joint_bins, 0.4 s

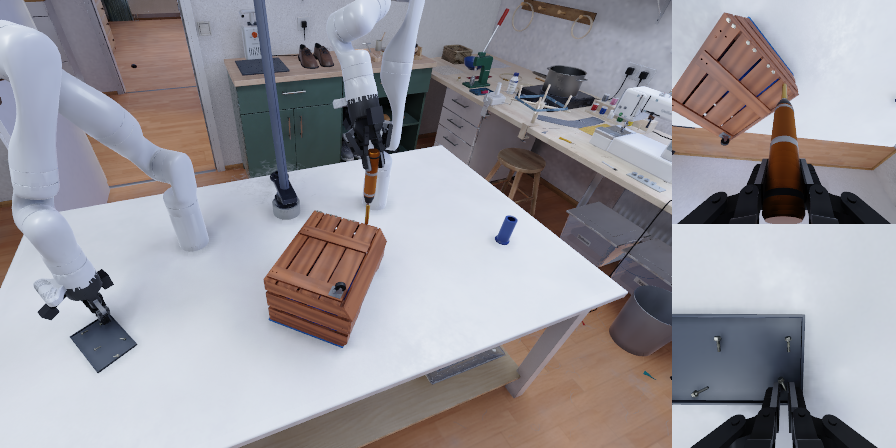R joints -39 34 8 128 -14 19 0, 300 -567 28, 0 0 -100, -86 -52 0, 8. L joints 40 -10 -13 111 25 66 112, 337 154 373, 48 6 -87, -14 99 -1, 31. Camera 1016 -216 807, -71 29 -64, 36 93 3

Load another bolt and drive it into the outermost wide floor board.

128 128 128 128 128 128 128 27 128 128 128 128 128 128 128 3
